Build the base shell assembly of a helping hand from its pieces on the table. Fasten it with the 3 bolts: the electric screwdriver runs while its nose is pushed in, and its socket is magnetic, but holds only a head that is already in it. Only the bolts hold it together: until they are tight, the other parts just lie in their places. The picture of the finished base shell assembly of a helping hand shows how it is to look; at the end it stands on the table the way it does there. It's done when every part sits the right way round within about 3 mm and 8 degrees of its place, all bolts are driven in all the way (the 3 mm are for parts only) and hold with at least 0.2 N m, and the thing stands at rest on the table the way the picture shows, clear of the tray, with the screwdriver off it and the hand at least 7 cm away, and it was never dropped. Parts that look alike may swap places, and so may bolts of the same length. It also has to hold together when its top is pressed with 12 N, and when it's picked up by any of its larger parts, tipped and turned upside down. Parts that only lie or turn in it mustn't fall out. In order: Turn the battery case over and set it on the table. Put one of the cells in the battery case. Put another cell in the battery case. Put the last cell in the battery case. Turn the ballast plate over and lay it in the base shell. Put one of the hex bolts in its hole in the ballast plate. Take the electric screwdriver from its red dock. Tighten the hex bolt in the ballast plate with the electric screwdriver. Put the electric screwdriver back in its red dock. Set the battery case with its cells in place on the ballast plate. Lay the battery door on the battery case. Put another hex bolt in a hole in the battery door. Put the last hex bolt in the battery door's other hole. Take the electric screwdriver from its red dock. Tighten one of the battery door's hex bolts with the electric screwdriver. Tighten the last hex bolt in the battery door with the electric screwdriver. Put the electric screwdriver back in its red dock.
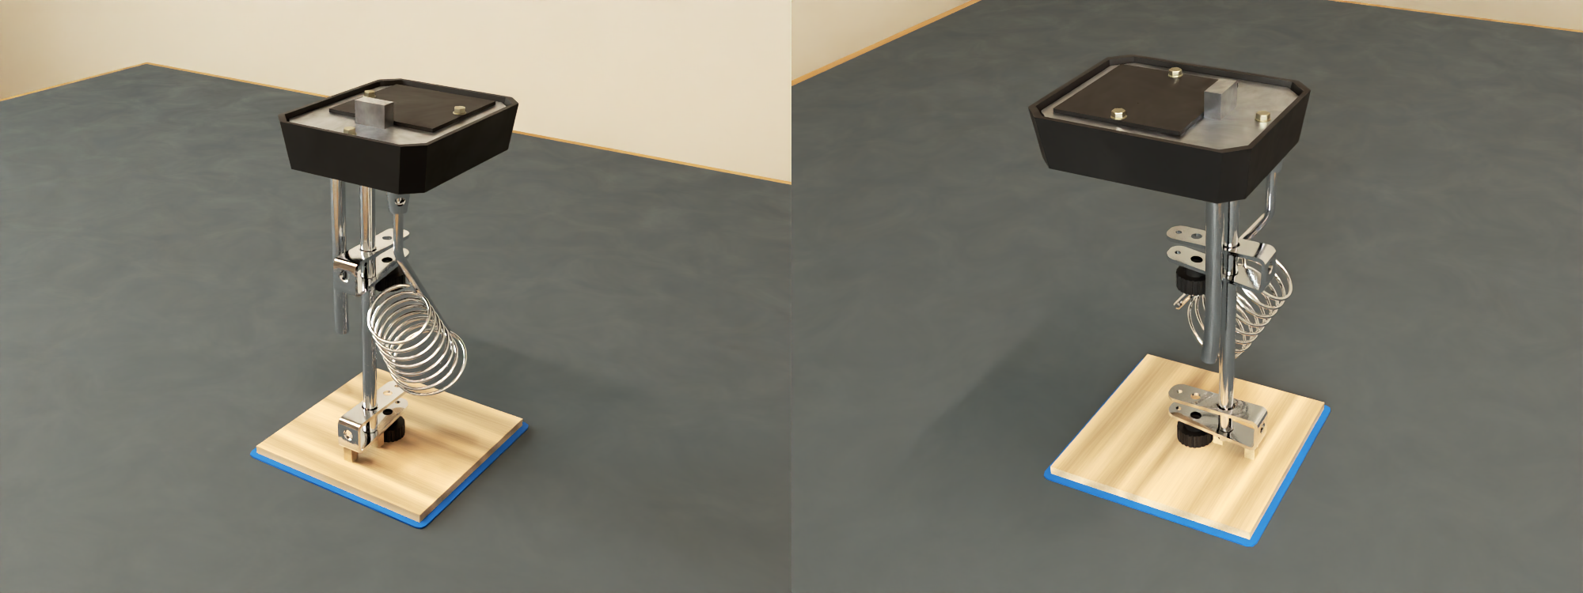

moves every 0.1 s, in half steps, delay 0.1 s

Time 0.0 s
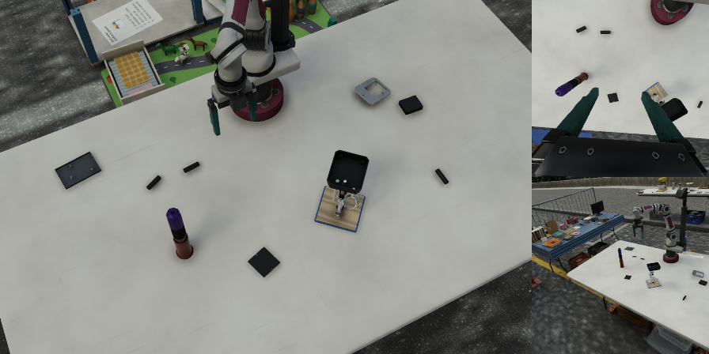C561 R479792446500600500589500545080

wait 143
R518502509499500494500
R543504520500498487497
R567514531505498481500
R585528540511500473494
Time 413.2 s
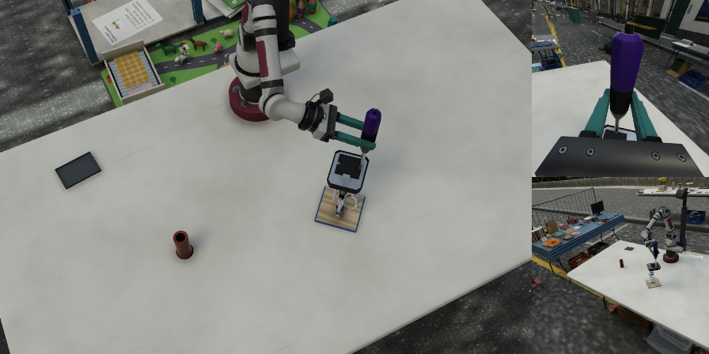C561 R561799441593534486485500401034

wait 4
R498500499
R500502500
R500502500
R500504500
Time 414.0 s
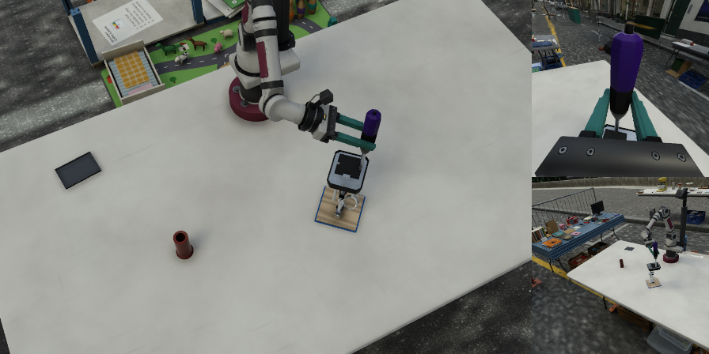C561 R561799441593534486485500401034

R498504499
hold
hold
hold
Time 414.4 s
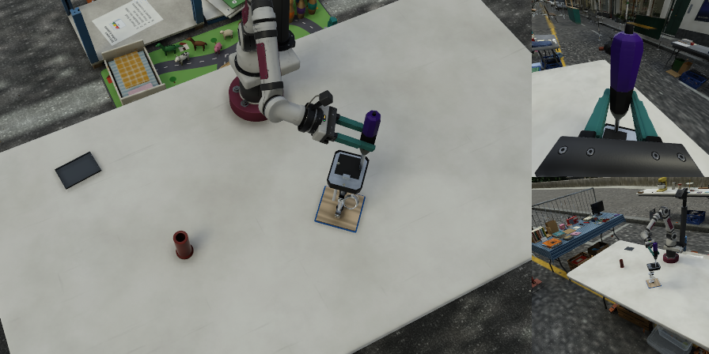C561 R561800441593534486485500401034

hold
hold
R500500500
R500502500
R500504500
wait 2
R500504500
hold
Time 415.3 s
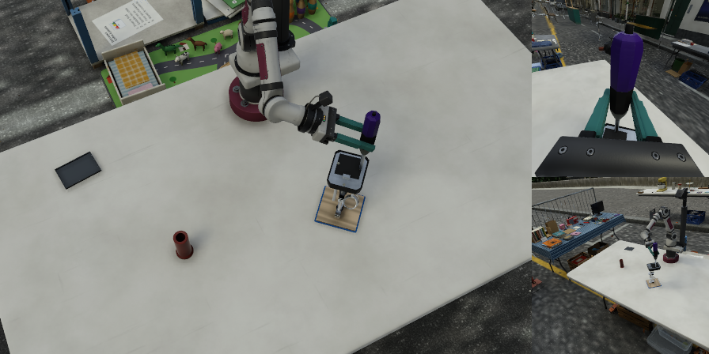C561 R561800441593534486485500401034

hold
R503504500
hold
R500504500
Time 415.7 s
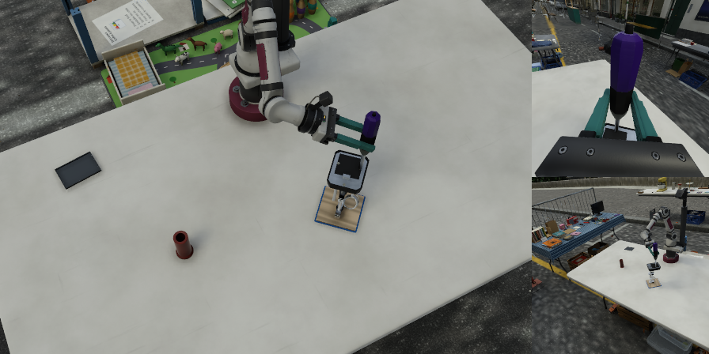C561 R561801441593535486485500401034

R500504500
hold
hold
hold
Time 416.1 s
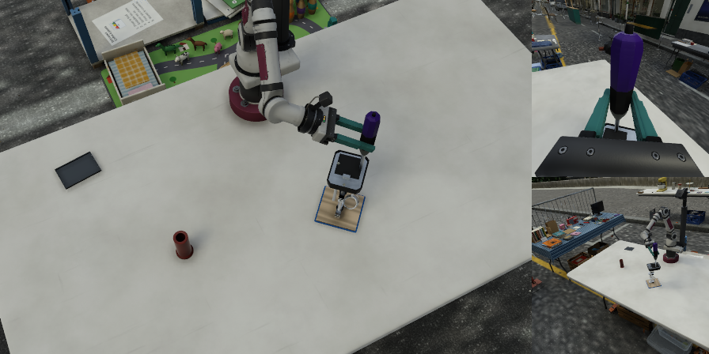C561 R561801441593534486485500401034

R500506500
hold
hold
hold
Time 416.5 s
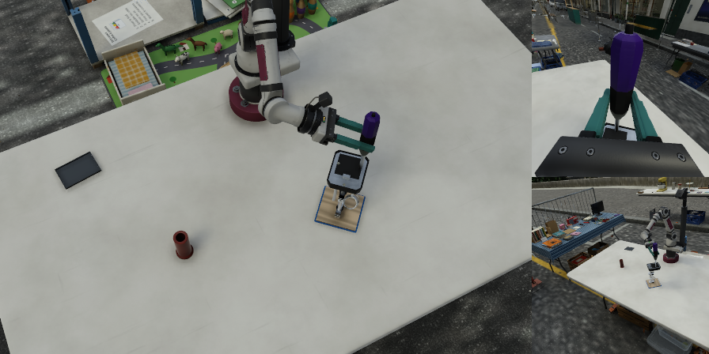C561 R561801441593534486485500401034

hold
hold
hold
R503504500
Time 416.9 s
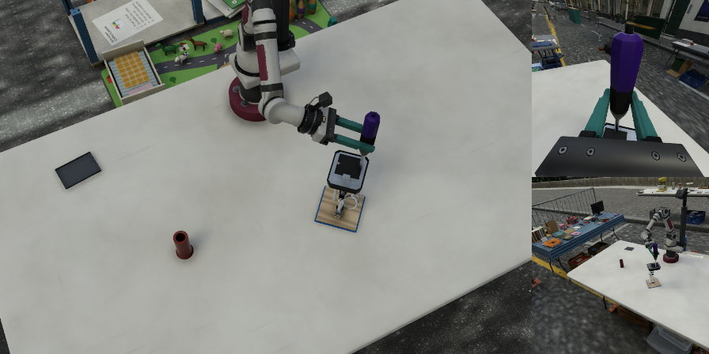C561 R561801441593534486485500401034

hold
hold
hold
R501504498
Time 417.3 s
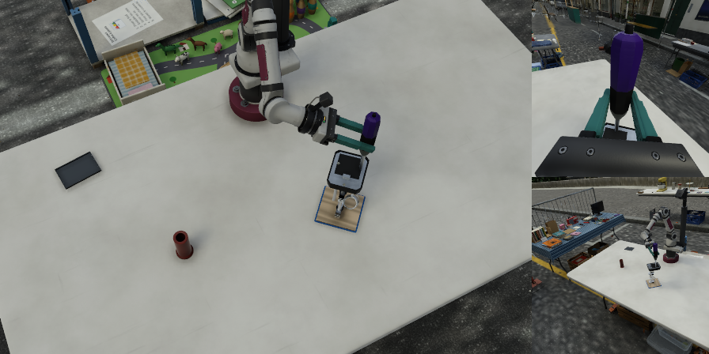C561 R561801441593534486485500401034

R498504499
hold
hold
hold
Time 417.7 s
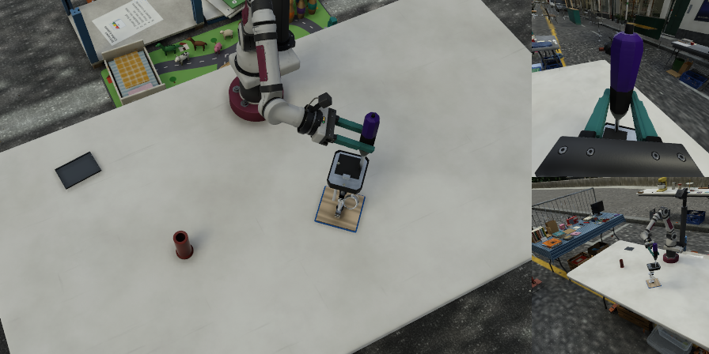C561 R561801440593534486485500401034

R500504503
hold
R502504501
R503504500
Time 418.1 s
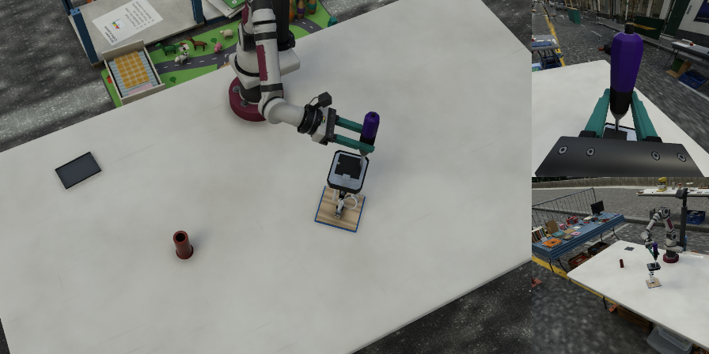C561 R561801441593534486485500401034

R503504500
R503504500
hold
R501504498
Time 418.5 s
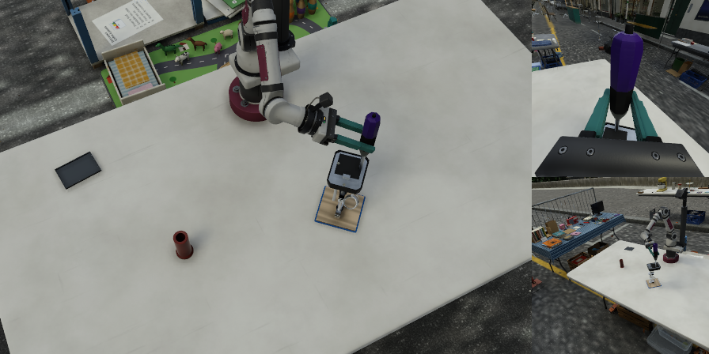C561 R561802441593535486485500401034

hold
R498502499
hold
R500504500
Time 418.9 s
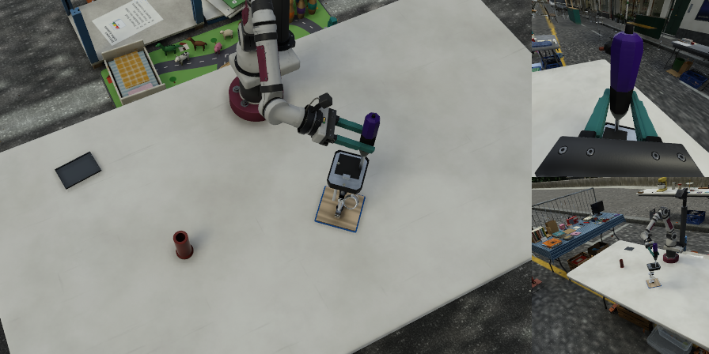C561 R561802440593534486485501401034

hold
R500504500
hold
R503504500
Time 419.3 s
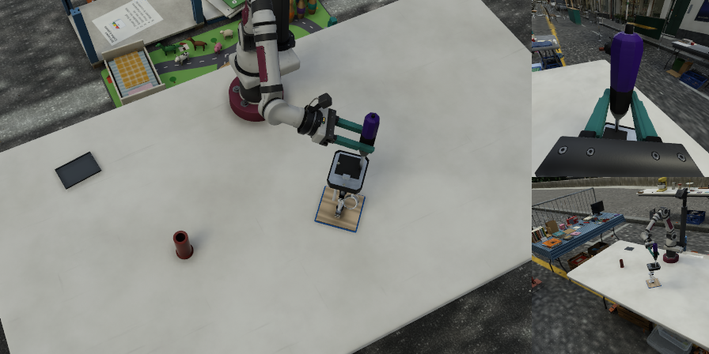C561 R561802441593534486485500401034

hold
hold
R500504500
hold
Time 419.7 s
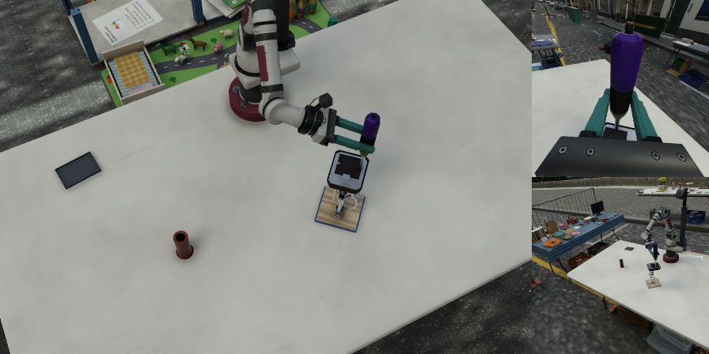C561 R561802441593534486485500401034

hold
hold
hold
hold
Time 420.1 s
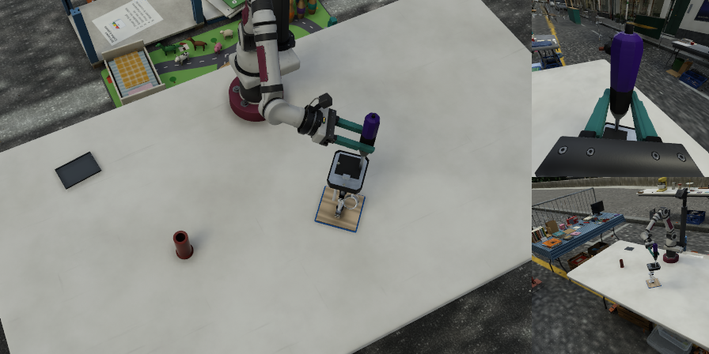C561 R561802441593534486485500401034

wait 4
R502500501
R503498500
R500494500
R500490500
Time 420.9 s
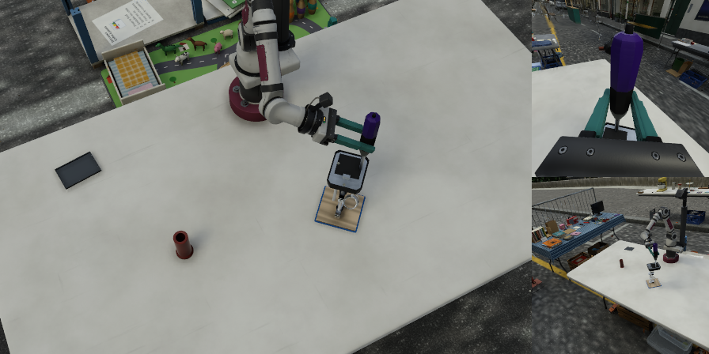C561 R561801441593534486486500401034

R490478497498504499500
R475462493496508499500
R448462486494516498500
R421466478494522498500
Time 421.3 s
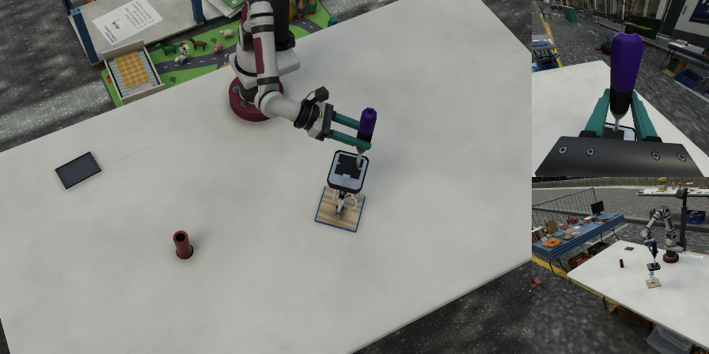C561 R555795439592533479479497402034

R408474475494528501500
R404484474496530502500
R399494474497532500500
R397498474497532500500
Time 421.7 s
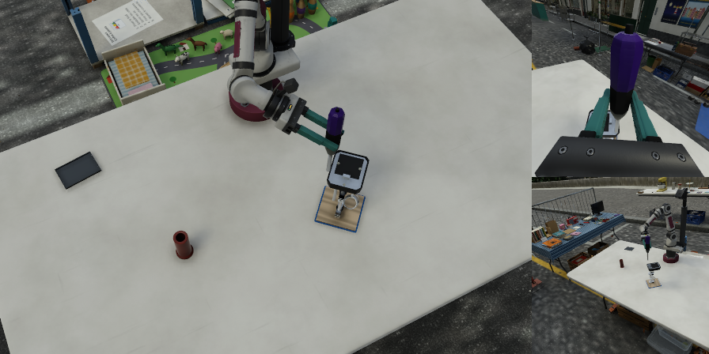C561 R537792434586532461461495408034

R398500475499532502500
R399502478500530500500
R399508478500530500500
R397512477500530500500
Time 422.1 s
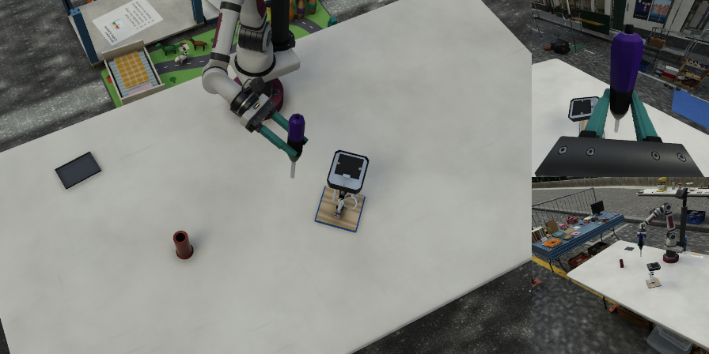C561 R512793429574532440439494421034

R397516477501530498500
R397518477503528500500
R398520475503526500500
R397524474503524500500
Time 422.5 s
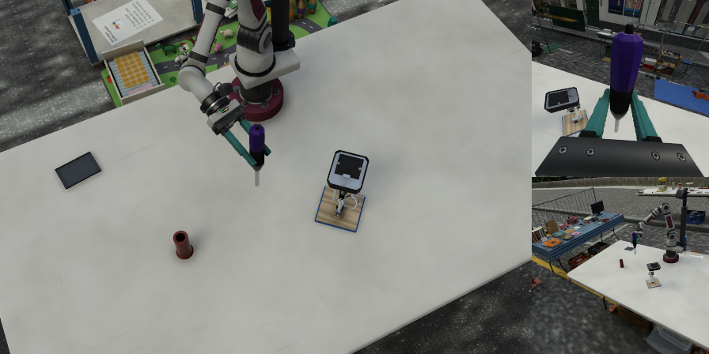C561 R489797423561532427424496435034

R398530472503524500500
R397534470503522500500
R401538468504518498500
R405542466502516497500
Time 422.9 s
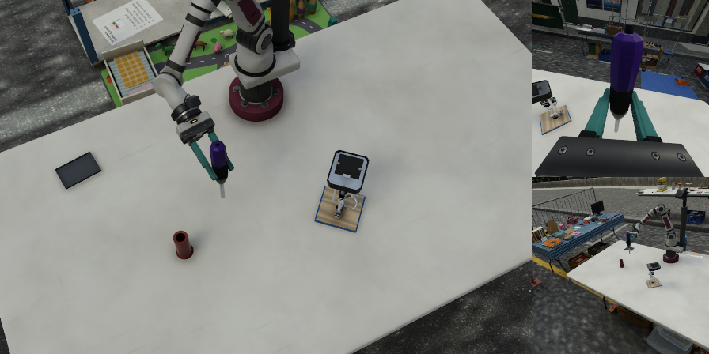C561 R470803418551533421416498445034

R412548463501514498500
R420552459502512501500
R427556454502510501500
R435560450
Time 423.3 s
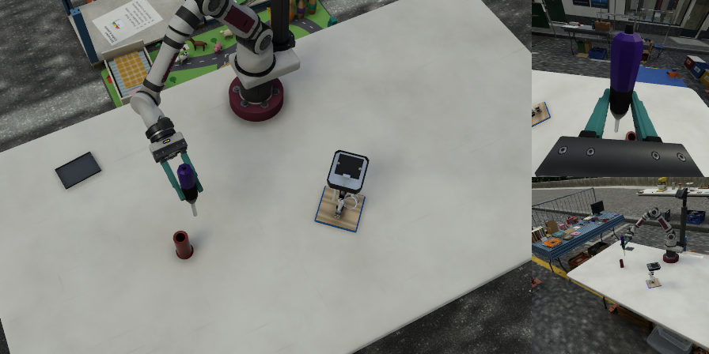C561 R452814409545534417412500452034

R453564459500504500500
R472570474
R487574487
R496574495
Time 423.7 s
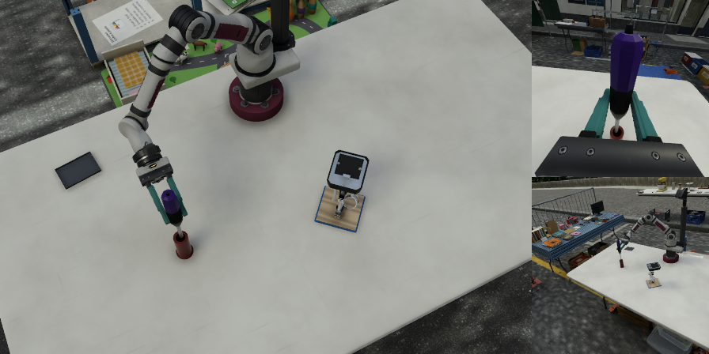C561 R444828401544534417411500454034

R498570499
R497560500
R499546502
R499532502
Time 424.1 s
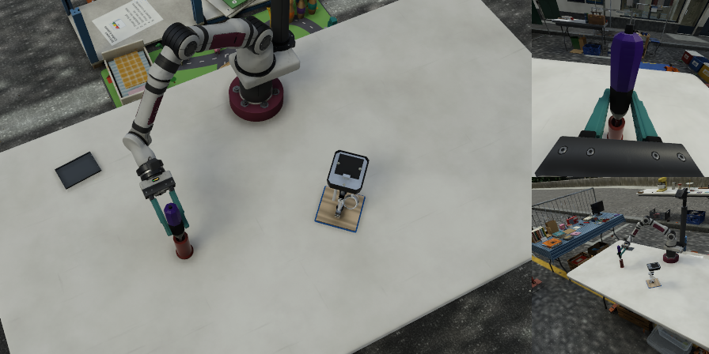C561 R443844401543534417411500454034

R502520501
R502512501
R500508500
R500508500
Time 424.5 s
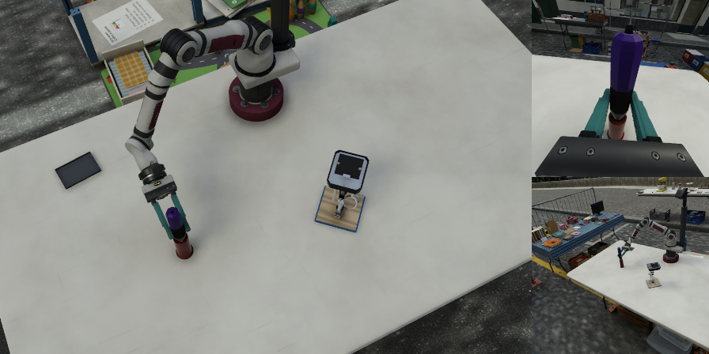C561 R443847401543535417411500454034

R500508500
R500508500
R500506500
hold
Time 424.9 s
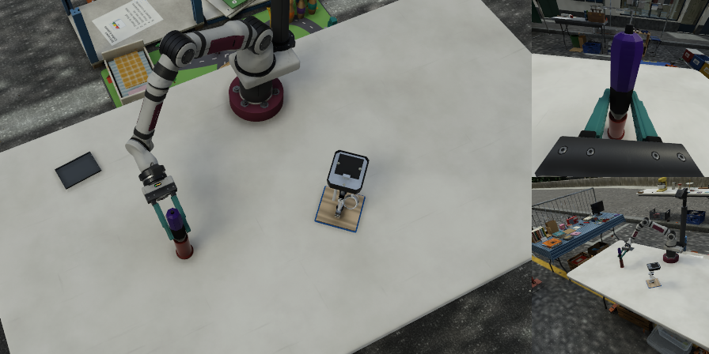C561 R443849402543535417411500454034

hold
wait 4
R501502498497500500520
hold
hold
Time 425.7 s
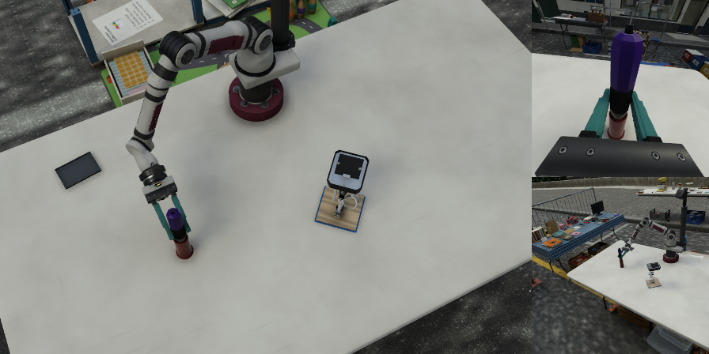C561 R443849402543534416411500454034

R501500498500500500500
R500500500
hold
hold
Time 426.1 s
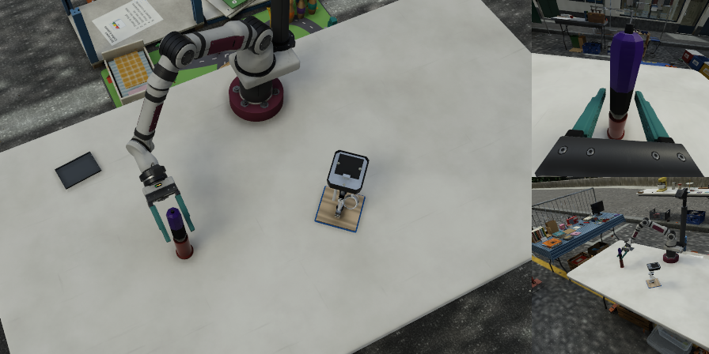C561 R443850401543534416411500454054

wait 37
R498498503
R490492520
R482484537
R478482546
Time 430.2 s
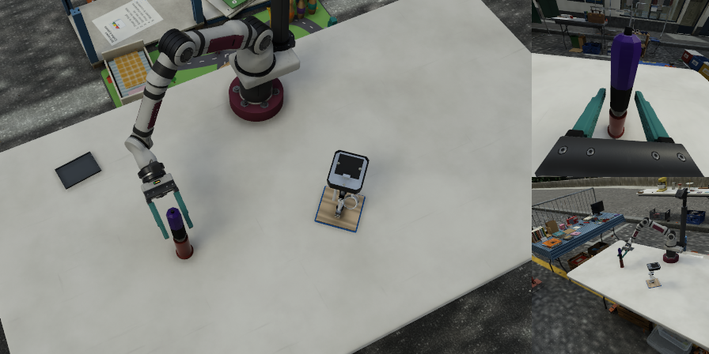C561 R442848404543534416411500454054

R478478541500502500515
R489478517
R503480490500500500522
R514490465
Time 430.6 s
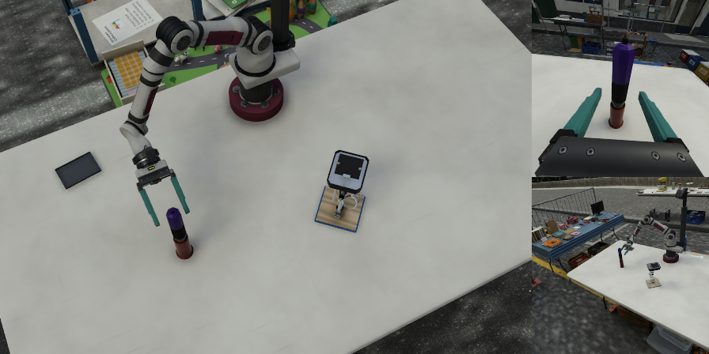C561 R438844410542534416410500455076

R521502453
R519510459
R513514473500498500500
R508508486
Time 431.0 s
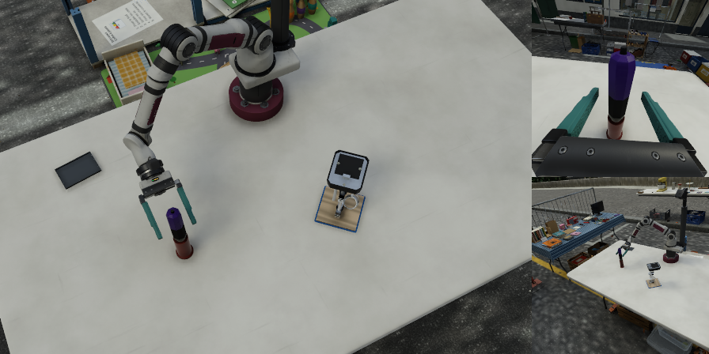C561 R443845401543534416411500454080

hold
hold
hold
hold
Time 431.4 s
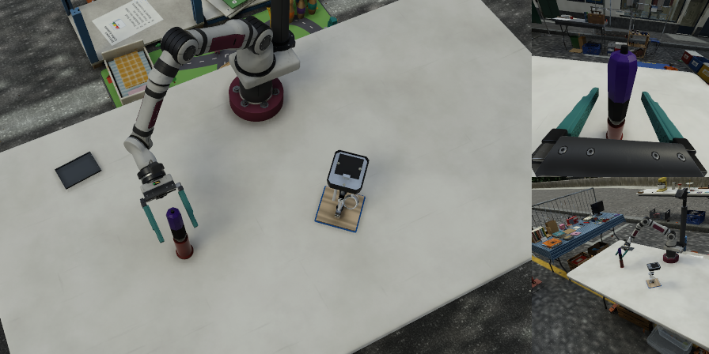C561 R443845401543534416411500454080

hold
hold
hold
hold
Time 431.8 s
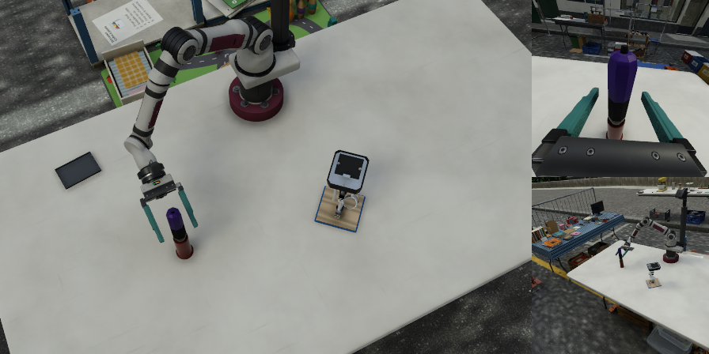C561 R443845401543534416411500454080

hold
hold
hold
hold
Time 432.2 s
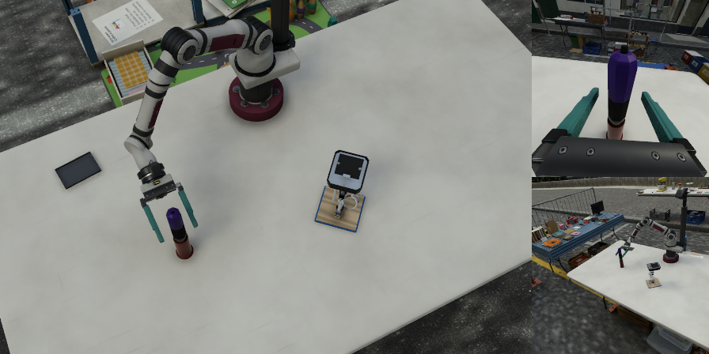C561 R443845401543534416411500454080

done
